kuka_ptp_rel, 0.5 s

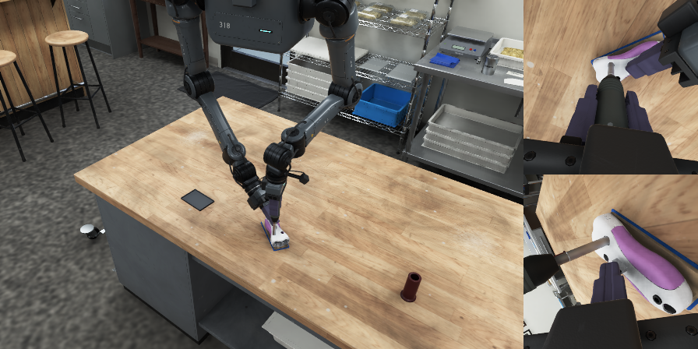R joints -8 1 -58 54 -1 5 82, 202 157 62, 37 73 -57, -26 -51 -82, 0. L joints -27 9 -18 108 2 -80 -66, 243 172 161, -1 0 -100, -99 -10 1, 32. Torso joints 695. Base. Camera 1247 514 1077, -75 -29 -59, -38 93 2

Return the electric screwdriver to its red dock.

R: PTP_REL {A1 0.00, A2 -0.01, A3 0.00, A4 -0.08, A5 0.00, A6 0.06, A7 0.00}
L: PTP_REL {A1 -0.68, A2 0.41, A3 -0.09, A4 3.80, A5 -0.07, A6 -3.04, A7 0.32}
L: GRIP(21.8)
